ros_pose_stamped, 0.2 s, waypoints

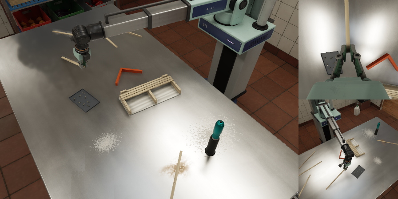R 906 -216 116, 4 -27 -96, -99 -13 0, 11. Base. Camera 1202 821 987, -38 -54 -75, -82 58 0
pose: {position: {x: 0.9061, y: -0.2165, z: 0.1157}, orientation: {x: 0.743, y: -0.655, z: 0.105, w: 0.091}}
gripper: {position: 0.0113}
base: {forward: 0.0000, left: 0.0000, turn_left: 0.000}

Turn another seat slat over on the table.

pose: {position: {x: 0.9051, y: -0.2023, z: 0.0548}, orientation: {x: 0.750, y: -0.661, z: 0.023, w: 0.016}}
gripper: {position: 0.0084}
